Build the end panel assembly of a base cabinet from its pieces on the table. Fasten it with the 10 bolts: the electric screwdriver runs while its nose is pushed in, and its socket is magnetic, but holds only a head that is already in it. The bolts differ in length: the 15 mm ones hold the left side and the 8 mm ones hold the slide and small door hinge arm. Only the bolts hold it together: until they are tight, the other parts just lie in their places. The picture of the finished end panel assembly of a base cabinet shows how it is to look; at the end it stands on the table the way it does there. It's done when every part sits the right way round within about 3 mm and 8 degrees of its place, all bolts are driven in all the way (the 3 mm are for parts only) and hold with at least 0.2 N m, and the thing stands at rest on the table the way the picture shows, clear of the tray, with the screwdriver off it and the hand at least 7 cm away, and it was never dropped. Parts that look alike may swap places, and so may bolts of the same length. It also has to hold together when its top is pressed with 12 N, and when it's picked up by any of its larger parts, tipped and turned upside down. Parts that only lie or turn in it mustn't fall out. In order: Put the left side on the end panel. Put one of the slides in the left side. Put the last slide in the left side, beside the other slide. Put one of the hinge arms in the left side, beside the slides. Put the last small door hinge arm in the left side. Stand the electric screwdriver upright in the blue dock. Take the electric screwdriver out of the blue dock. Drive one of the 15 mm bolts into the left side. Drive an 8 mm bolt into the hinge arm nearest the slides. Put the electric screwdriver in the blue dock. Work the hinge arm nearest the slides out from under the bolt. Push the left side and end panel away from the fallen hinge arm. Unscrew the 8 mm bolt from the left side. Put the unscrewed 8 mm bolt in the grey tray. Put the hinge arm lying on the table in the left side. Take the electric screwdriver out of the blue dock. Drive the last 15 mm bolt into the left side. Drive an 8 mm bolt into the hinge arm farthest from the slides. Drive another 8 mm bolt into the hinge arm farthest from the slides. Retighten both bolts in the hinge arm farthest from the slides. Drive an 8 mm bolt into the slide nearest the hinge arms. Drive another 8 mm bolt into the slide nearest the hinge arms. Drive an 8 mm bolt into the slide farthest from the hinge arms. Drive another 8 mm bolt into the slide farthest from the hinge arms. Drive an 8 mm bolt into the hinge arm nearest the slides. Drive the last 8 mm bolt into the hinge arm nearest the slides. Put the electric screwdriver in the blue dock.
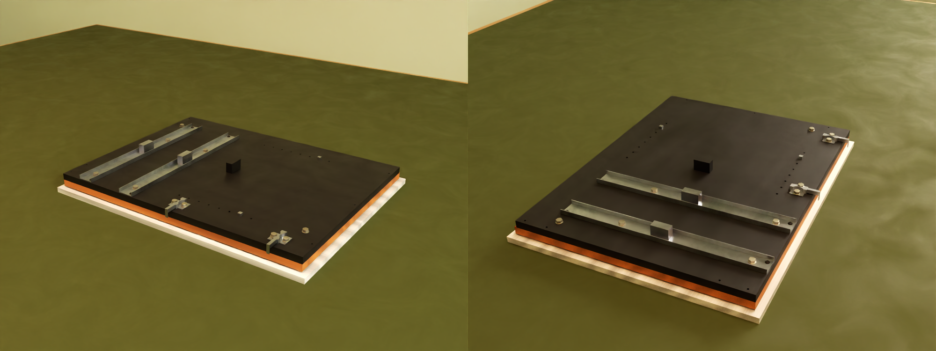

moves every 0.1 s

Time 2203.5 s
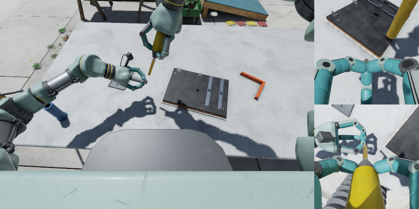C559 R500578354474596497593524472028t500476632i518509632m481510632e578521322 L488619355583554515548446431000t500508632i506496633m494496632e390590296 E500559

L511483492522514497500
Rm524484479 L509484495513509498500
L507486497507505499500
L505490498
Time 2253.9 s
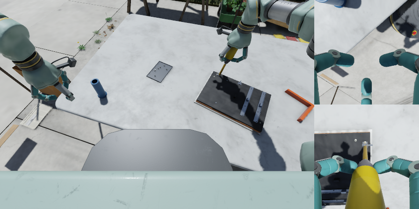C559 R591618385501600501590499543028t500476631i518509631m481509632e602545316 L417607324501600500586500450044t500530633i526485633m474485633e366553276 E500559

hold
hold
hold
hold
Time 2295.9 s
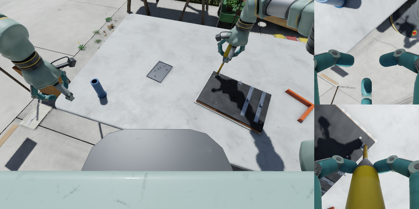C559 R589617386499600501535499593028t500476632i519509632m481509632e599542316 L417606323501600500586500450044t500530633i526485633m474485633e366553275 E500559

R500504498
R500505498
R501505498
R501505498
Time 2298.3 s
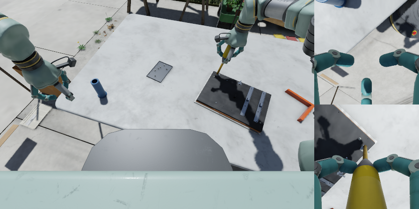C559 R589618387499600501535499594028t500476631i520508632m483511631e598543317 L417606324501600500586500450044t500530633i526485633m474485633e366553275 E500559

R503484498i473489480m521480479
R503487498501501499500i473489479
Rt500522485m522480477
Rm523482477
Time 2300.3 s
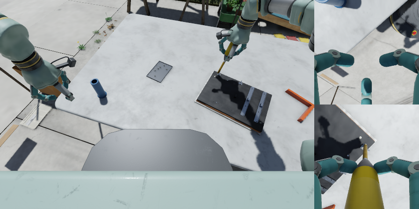C559 R589615386500600502536498593028t500476632i517510632m480508632e599541316 L417606323501600500586500450044t500530633i526485633m474485633e366553275 E500559

hold
Ri478483480
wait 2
Rm526486477
hold
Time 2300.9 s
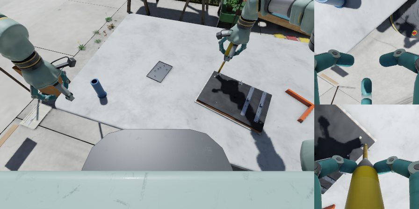C559 R589615386500600502536498593028t500476632i518510632m480508632e599541316 L417606323501600500586500450044t500530633i526485633m474485633e366553275 E500559

hold
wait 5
Rm526486477
Ri478483480
hold
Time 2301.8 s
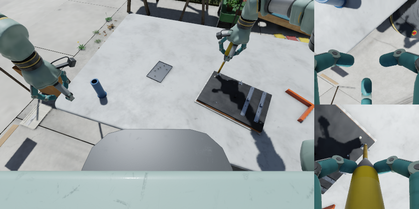C559 R589615386500600502536498593028t500476632i518510632m480509632e599541316 L417606323501600500586500450044t500530633i526485633m474485633e366553275 E500559

hold
hold
hold
hold
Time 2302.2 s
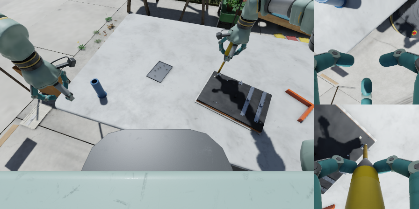C559 R589615386500600502536498593028t500476632i518509632m481509632e599541316 L417606323501600500586500450044t500530633i526485633m474485633e366553275 E500559

hold
hold
hold
hold
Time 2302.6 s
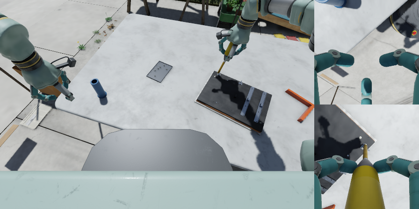C559 R589615386500600502536498593028t500476632i519509632m481509632e599541316 L417606323501600500586500450044t500530633i526485633m474485633e366553275 E500559

hold
hold
hold
hold
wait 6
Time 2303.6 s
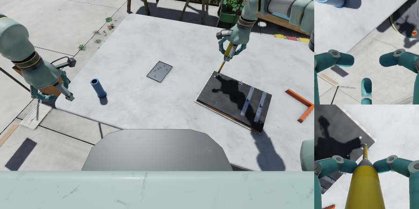C559 R589615386500600502536498593028t500476632i519509632m481510632e599541316 L417606323501600500586500450044t500530633i526485633m474485633e366553275 E500559

hold
hold
hold
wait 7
Ri476485480
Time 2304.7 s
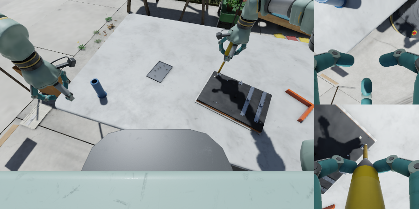C559 R589615386500600502536498593028t500476632i519508632m481510632e599541316 L417606323501600500586500450044t500530633i526485633m474485633e366553275 E500559

Rm524484478
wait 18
Rm524484478
hold
hold
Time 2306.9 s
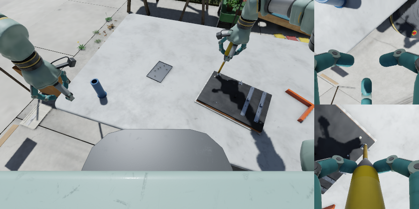C559 R589615386500600502536498593028t500476632i519509632m481510632e599541316 L417606323501600500586500450044t500530633i526485633m474485633e366553275 E500559

Ri476485479
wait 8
Ri476486479
hold
hold
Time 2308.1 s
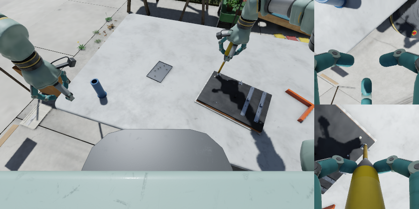C559 R589615386500600502536498593028t500476632i518509632m481509632e599541316 L417606323501600500586500450044t500530633i526485633m474485633e366553275 E500559

hold
hold
hold
Ri476485479
hold
hold
hold
hold
hold
hold
hold
hold
hold
hold
hold
hold
hold
hold
hold
hold
hold
hold
Rt500522484
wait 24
R500496498500504500500
R500494498500509500500
R500490498500518501500
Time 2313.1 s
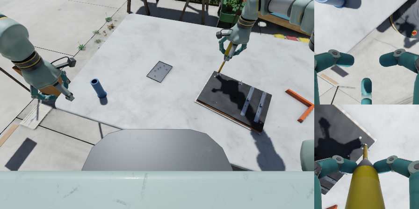C559 R589614386500600502541499591028t500476632i518509632m481509632e599541316 L417606323501600500586500450044t500530633i526485633m474485633e366553275 E500559

R500488498500526501500m525484479
R500486498501534501500
R500485498501538501500
R500484497500541501500
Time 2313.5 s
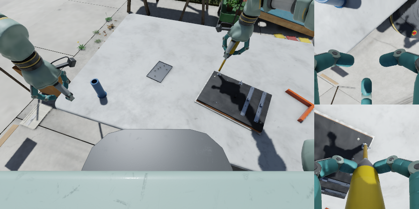C559 R589611386500600502569499573028t500476632i518509632m481509632e599539316 L417606323501600500586500450044t500530633i526485633m474485633e366553275 E500559

R500484497500542501500
R500486497500537501500
R500488498500531500500
R500492498500520500500
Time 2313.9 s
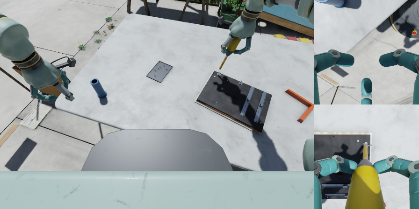C559 R589608386500600502591499542028t500476632i518509632m481509632e599537315 L417606323501600500586500450044t500530633i526485633m474485633e366553275 E500559

hold
hold
hold
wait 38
Rm525485479
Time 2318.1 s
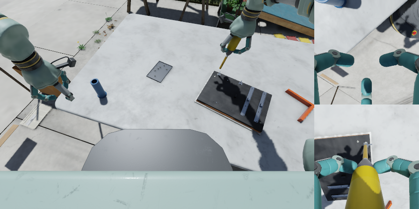C559 R589607386500600502593499536028t500476632i518509632m481509632e599536315 L417606323501600500586500450044t500530633i526485633m474485633e366553275 E500559

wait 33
Rm524484479
hold
hold
hold
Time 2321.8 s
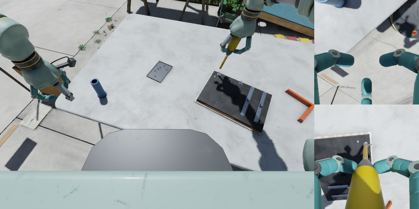C559 R589607386500600502593499536028t500476632i518509632m481510632e599536315 L417606323501600500586500450044t500530633i526485633m474485633e366553275 E500559

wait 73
Rm525485480
Ri476484478
hold
hold
Ri476485478
hold
hold
hold
hold
hold
hold
hold
hold
hold
hold
hold
hold
hold
hold
hold
hold
hold
hold
hold
hold
hold
hold
hold
hold
hold
hold
hold
hold
Rm524484479
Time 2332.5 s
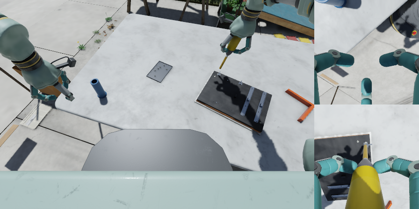C559 R589607386500600502593499536028t500476632i519509632m481510632e599536315 L417606323501600500586500450044t500530633i526485633m474485633e366553275 E500559

hold
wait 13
R502499497
R504501495500501500500
R506504493e505508499
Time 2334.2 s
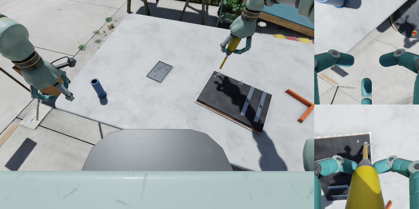C559 R589607386500600502593499536028t500476632i518509632m481510632e599536315 L417606323501600500586500450044t500530633i526485633m474485633e366553275 E500559

R508505491
R507504492499500500500
R505502494
hold
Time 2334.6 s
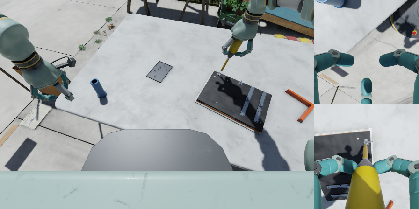C559 R591609384500600501593499536028t500476632i518509632m481510632e602538314 L417606323501600500586500450044t500530633i526485633m474485633e366553275 E500559

hold
R500498498
hold
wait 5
Ri476486479
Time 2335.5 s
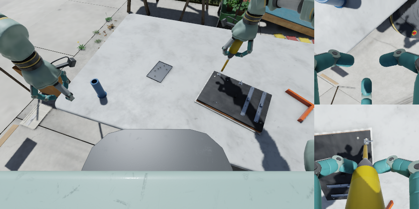C559 R592610384500600501593500536028t500476632i518509632m481510632e602538314 L417606323501600500586500450044t500530633i526485633m474485633e366553275 E500559

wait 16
Ri477485479
hold
hold
Rm525485479
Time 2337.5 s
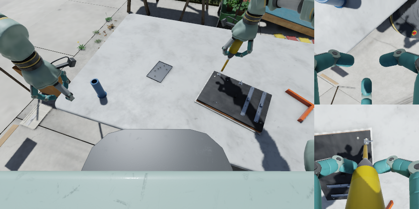C559 R592610384500600501593500536028t500476632i518509632m481510632e602538314 L417606323501600500586500450044t500530633i526485633m474485633e366553275 E500559

hold
hold
hold
hold
hold
hold
hold
hold
hold
hold
hold
hold
hold
hold
hold
Rm525484479
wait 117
Ri476486478
hold
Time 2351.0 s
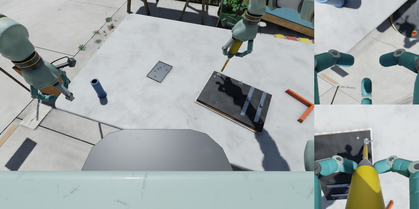C559 R592610384500600501593500536028t500476632i518509632m481510632e602538314 L417606323501600500586500450044t500530633i526485633m474485633e366553275 E500559

hold
hold
hold
hold
hold
hold
hold
hold
hold
hold
hold
hold
hold
hold
hold
hold
hold
hold
hold
hold
hold
hold
hold
hold
Ri477485479
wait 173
R502497499500500499500
R502497500
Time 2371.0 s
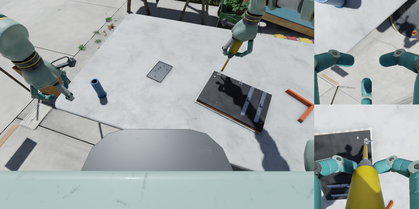C559 R592610384500600501593499536028t500476632i518509632m481510632e602538314 L417606323501600500586500450044t500530633i526485633m474485633e366553275 E500559

hold
R501498499
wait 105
Rm526484478
hold
hold
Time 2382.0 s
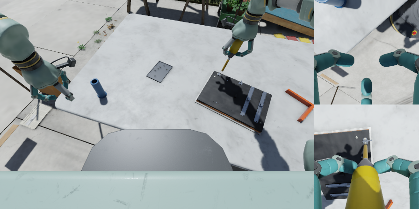C559 R592610384501600501593499536028t500476632i519509632m481510632e601538314 L417606323501600500586500450044t500530633i526485633m474485633e366553275 E500559

hold
hold
hold
hold
hold
hold
hold
hold
hold
hold
hold
hold
hold
hold
hold
hold
hold
hold
hold
hold
hold
hold
hold
hold
hold
hold
hold
hold
hold
Ri477486479
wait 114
R500498498500498500500
R500501498500486500500
R500505499500470500500
R500510499500456500500
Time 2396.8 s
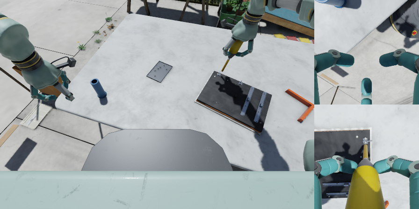C559 R592610384501600501589499546028t500476632i519509632m481510632e601539314 L417606323501600500586500450044t500530633i526485633m474485633e366553275 E500559

R500512499500451500500
R499512499500461500500
R500511498500476500500
R500508498
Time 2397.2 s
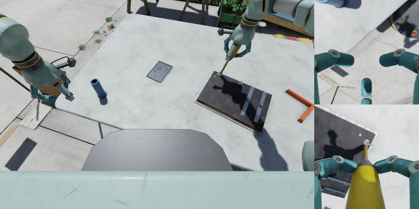C559 R592614384500600501564499577028t500476632i519509632m481510632e601541315 L417606323501600500586500450044t500530633i526485633m474485633e366553275 E500559

hold
R500502498500506500500
R500501498500515500500
R500500498500530500500
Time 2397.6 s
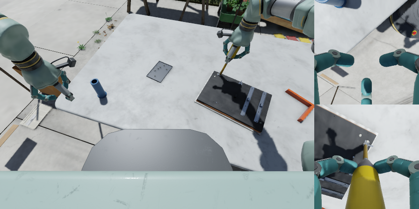C559 R592616384500600501561499579028t500476632i519509632m481510632e601542315 L417606323501600500586500450044t500530633i526485633m474485633e366553275 E500559

R500499497500543500500
R500499497500553500500
R500499497500557500500
R500500497500559500500
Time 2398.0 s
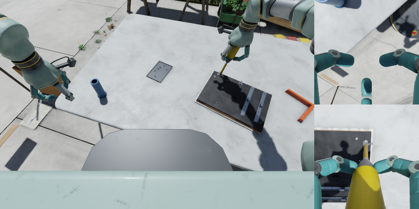C559 R592617384501600500592499540028t500476631i519510632m481510632e601543315 L417606323501600500586500450044t500530633i526485633m474485633e366553275 E500559

R500500498500558500500
R500502498500548500500
R499505498500534500500
R500506497500520500500
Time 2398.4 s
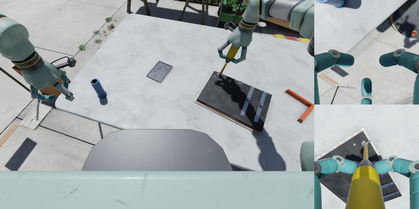C559 R592617384501600500599499487028t500476631i519510632m481510632e601543316 L417606323501600500586500450044t500530633i526485633m474485633e366553275 E500559

R500506497
Rt500521485m525483478
Ri476487480
hold
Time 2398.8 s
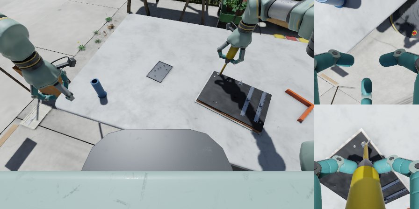C559 R592618385501600500598499479028t500476631i519509631m482511632e601544316 L417606324501600500586500450044t500530633i526485633m474485633e366553275 E500559

R500501498
R501486498
R501468499
R501463500i474489480m522480478
